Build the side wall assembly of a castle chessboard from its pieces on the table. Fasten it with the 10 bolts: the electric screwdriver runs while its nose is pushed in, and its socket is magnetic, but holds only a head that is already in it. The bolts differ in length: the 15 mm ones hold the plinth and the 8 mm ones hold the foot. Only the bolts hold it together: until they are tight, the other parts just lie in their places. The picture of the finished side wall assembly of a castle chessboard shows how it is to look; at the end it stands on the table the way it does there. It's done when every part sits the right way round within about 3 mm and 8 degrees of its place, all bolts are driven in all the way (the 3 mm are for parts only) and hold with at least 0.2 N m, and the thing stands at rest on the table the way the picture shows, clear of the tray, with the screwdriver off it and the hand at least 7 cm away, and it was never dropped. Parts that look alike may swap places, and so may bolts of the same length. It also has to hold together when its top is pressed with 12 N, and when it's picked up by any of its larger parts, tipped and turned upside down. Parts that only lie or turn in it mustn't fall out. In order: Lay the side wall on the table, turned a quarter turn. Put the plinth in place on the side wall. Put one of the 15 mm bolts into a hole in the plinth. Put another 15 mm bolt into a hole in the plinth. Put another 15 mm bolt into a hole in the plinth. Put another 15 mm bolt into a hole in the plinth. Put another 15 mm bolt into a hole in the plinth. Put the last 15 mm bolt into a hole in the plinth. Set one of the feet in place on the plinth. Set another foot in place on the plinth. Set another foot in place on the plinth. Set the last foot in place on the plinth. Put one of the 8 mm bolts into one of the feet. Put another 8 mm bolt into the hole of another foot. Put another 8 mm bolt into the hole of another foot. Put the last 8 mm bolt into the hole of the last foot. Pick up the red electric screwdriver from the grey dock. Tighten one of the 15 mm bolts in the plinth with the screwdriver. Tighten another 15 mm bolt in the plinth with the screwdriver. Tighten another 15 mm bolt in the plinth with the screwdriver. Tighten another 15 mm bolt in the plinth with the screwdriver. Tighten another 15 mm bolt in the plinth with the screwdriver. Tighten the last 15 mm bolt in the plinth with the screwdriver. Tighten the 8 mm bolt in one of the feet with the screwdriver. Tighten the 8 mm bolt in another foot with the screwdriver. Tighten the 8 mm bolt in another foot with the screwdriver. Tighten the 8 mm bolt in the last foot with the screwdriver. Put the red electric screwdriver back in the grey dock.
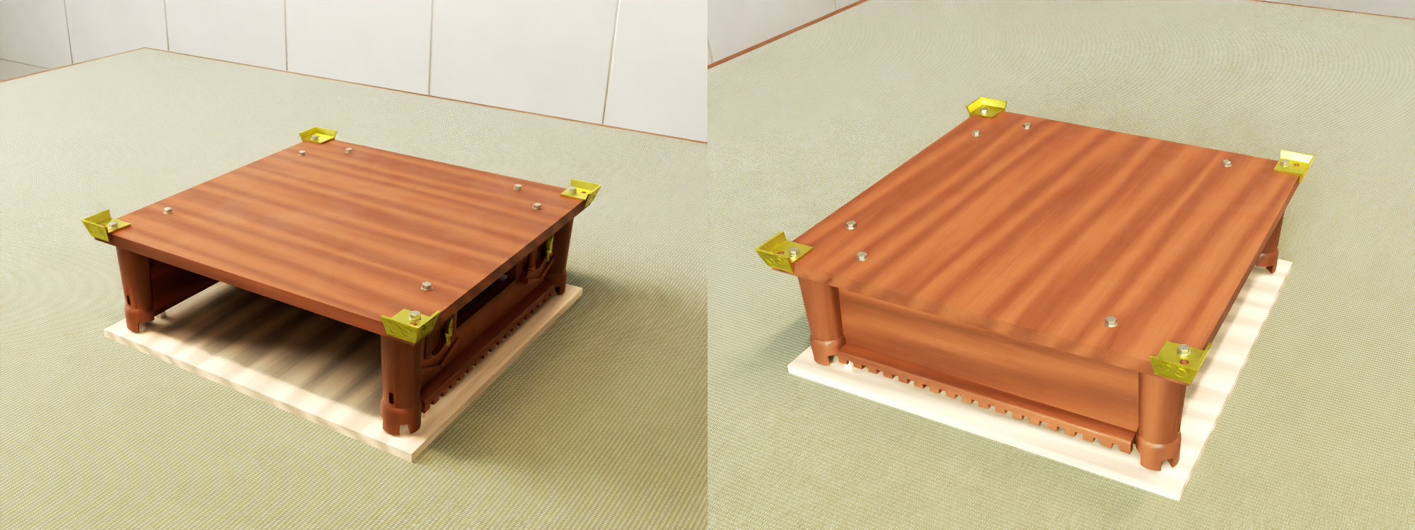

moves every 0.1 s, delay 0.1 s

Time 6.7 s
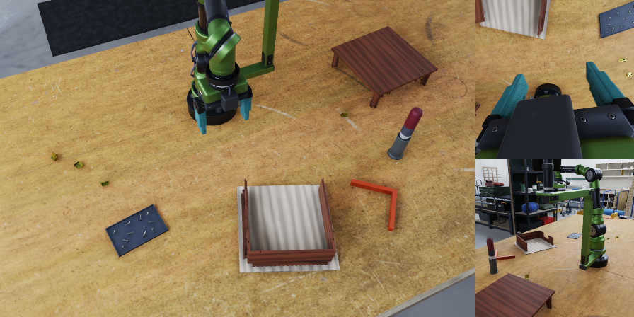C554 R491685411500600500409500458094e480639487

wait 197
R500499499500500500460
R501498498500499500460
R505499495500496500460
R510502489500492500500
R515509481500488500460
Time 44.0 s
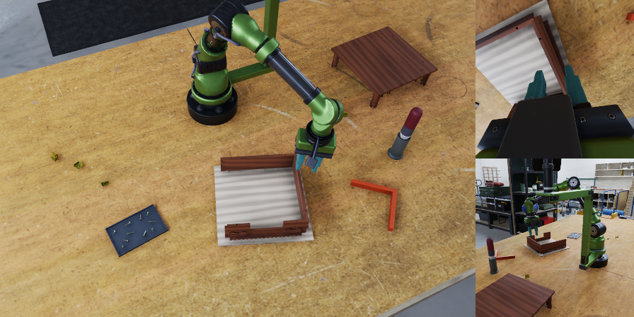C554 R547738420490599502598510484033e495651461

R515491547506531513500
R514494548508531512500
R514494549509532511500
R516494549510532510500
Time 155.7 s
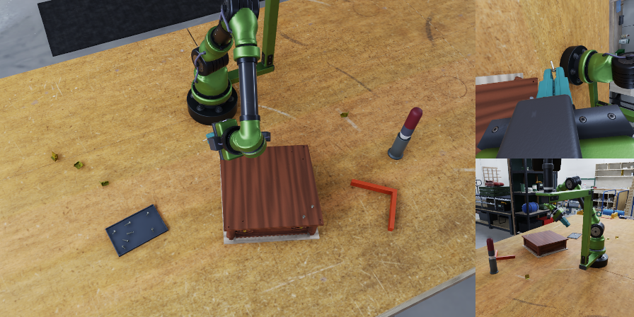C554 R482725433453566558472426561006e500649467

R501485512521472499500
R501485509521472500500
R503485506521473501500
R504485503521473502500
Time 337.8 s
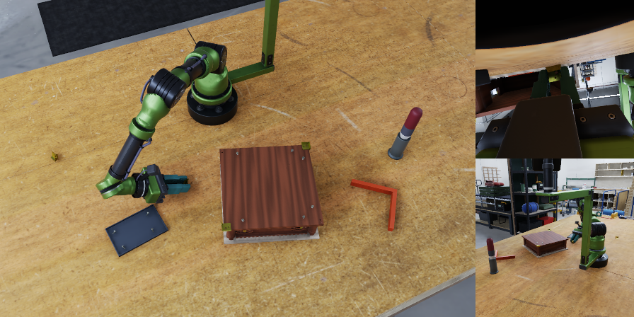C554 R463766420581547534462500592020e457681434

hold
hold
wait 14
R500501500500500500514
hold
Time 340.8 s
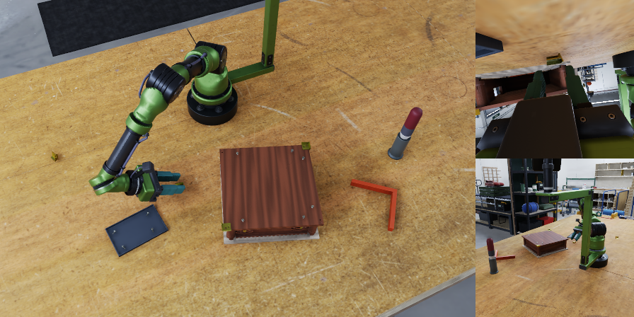C554 R459761418577555532462500592038e457679436

R502497500489500529500
R500499500488500532500
R498500499487500533500
R497500499487500533500
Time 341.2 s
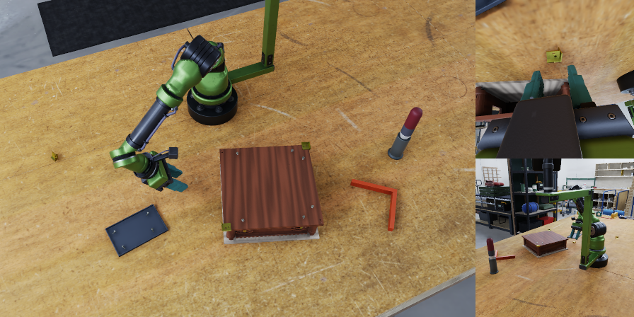C554 R459760419547586519462500592040e478664443

R496500499489500530500
R496500498491500525500
R496500498493499519500e530495519
R497500499495499512500
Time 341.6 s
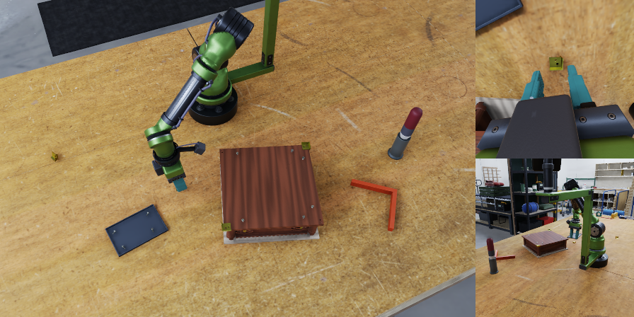C554 R458760418508600504462500593040e496655456

R499501500498500506500
R500500500
R500500500500500501500
hold
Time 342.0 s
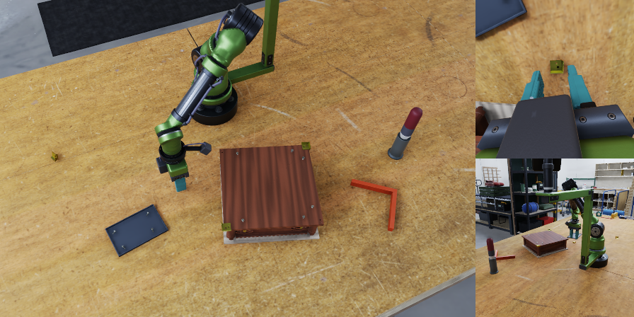C554 R457760418500600500462500593040e502654459

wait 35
R500500500500500500494
hold
R500501501500502500500
R500503501500505500504
R500505501500508500500
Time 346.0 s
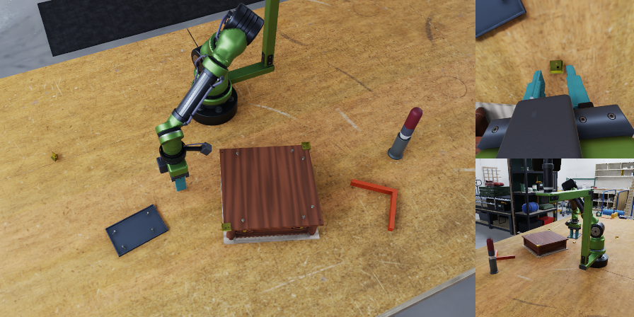C554 R457760418500600500464500593034e502654459

R500507502500509500500
R500508502500508500500
R500509501500506500500
R500509500
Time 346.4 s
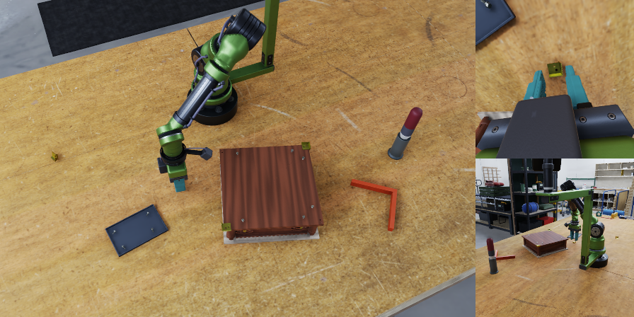C554 R457764419500600500476500597034e503656457

R500508500500501500500
R500506500
R500504501
R501503500
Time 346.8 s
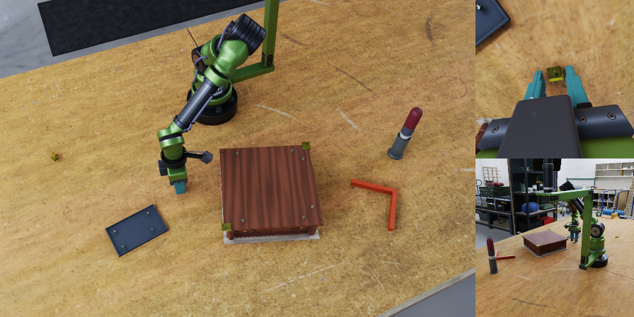C554 R457767419500600500477500597034e503658455

R501503500
hold
R500501500
R500501500500500500466
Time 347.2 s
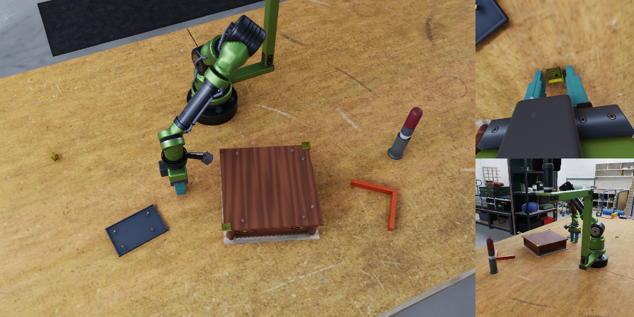C554 R458768419500600500477500597034e503658454

hold
hold
hold
hold
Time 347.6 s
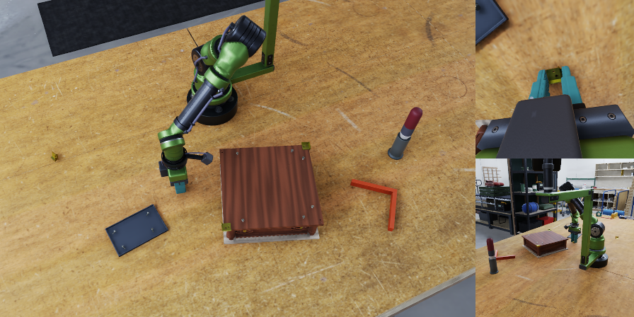C554 R458768419500600500478500597023e503659454

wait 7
R500499500
R500497500
R501493500500499500500
R502488500500498500500
R505484502500494500500
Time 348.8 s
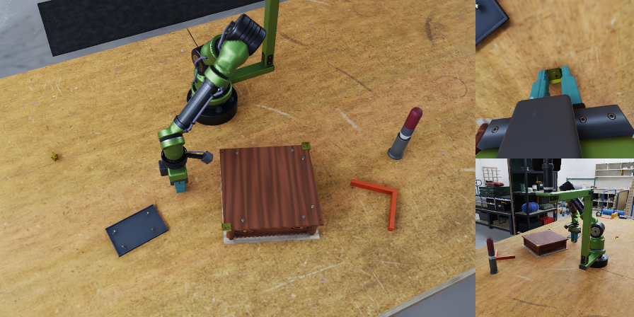C554 R458766419500600500477500597023e504658455

R510481506500486500500
R516479511500478500500
R522477514500471500500
R525477516501467500500
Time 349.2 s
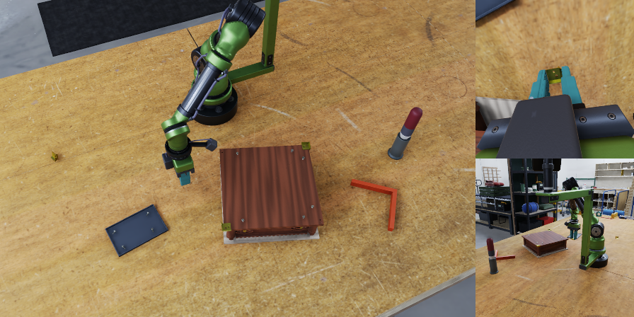C554 R462758421500600500458500591023e503651465

R526479517501465500500e486480543
R525480517500466500500
R523483515500469500500
R522485514501471500500
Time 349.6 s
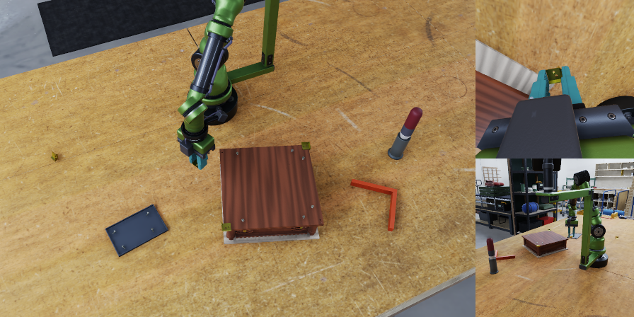C554 R473749429499600499419500559023e495642484

R522487515501472500500e434493525
R523489515501471500500
R520489512500473500500
R517494510500477500500
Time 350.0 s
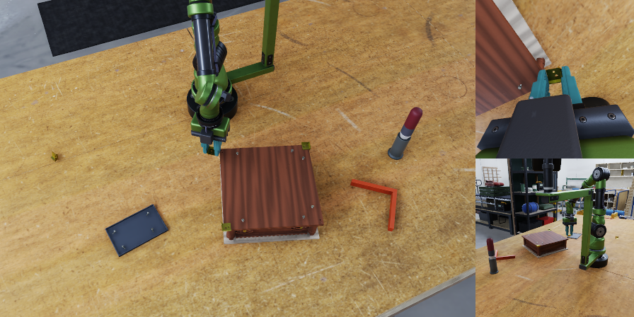C554 R483743435500600500402500519023e471638496

R511498507500484500500
R506501505500491500500
hold
R501501501500499500500
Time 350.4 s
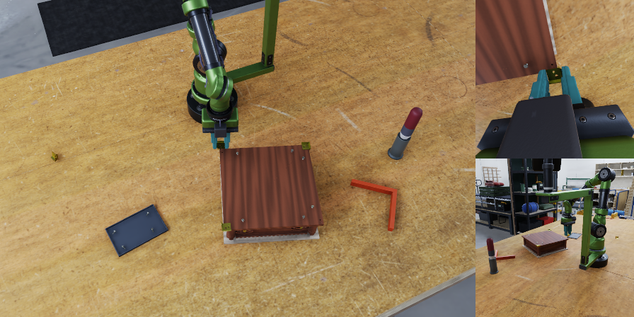C554 R488742438499600500400499494023e465639497

R500500500
hold
hold
R500500500
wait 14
R500501500
R500502500
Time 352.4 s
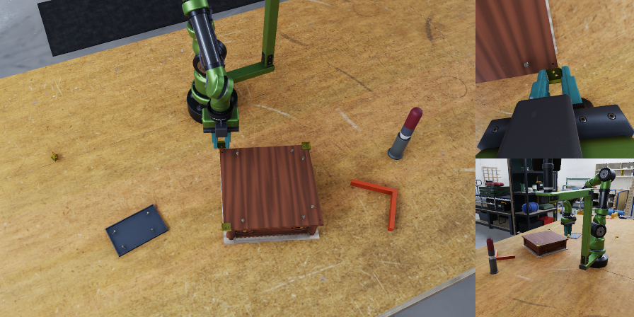C554 R488742438499600500400499493023e465639497

R500503500
R500504501e508499499
R499505501
R499505500
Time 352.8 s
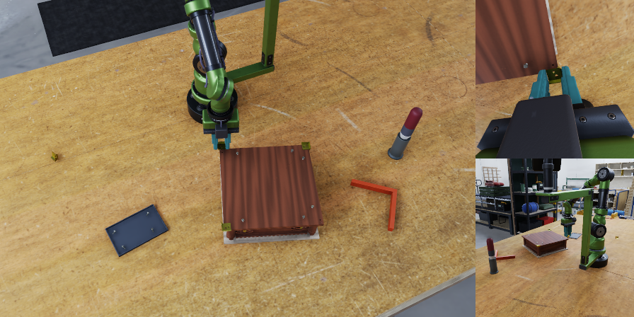C554 R488743439499600500400499493023e467639497

R499505500
R500505500
R500504500
R500504500
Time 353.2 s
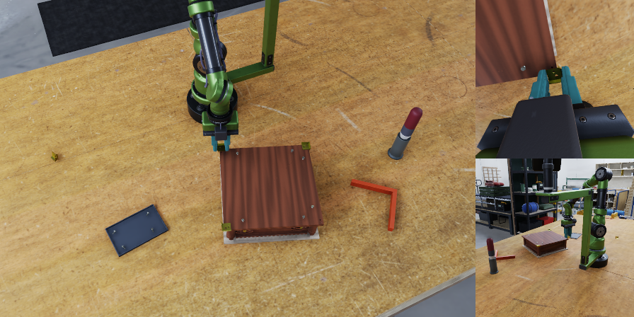C554 R488745439499600500400499493023e470638496

R500503500
R500503500
R501502499
R502501499
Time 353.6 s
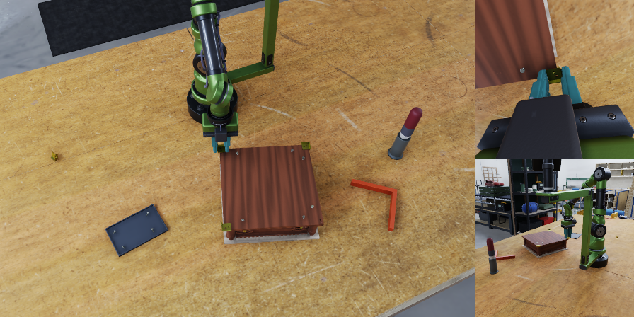C554 R488747439499600500400499493023e472638495

R502501499
R502501498
hold
R502501499500500499500
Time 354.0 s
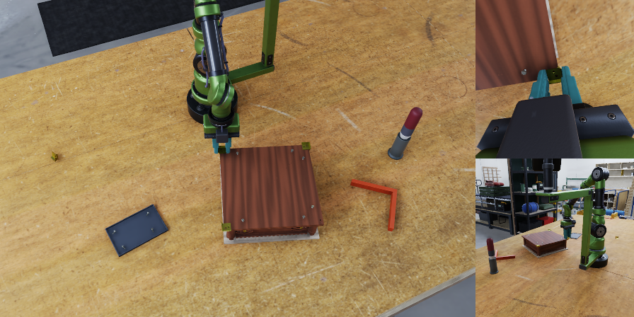C554 R488747438499600500400499493023e475638495

R502502499
R502503499
hold
R501502499
